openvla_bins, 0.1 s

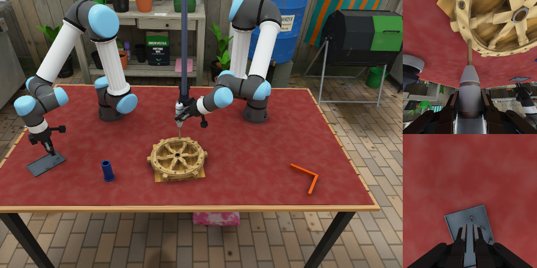R -696 77 1307, 0 70 71, 52 61 -60, 10. L -97 -88 1333, -69 23 69, -50 54 -68, 37. Camera 1001, 4 -76 -65

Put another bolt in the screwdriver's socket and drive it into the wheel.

128 130 129 123 132 136 30 128 128 128 128 128 128 81
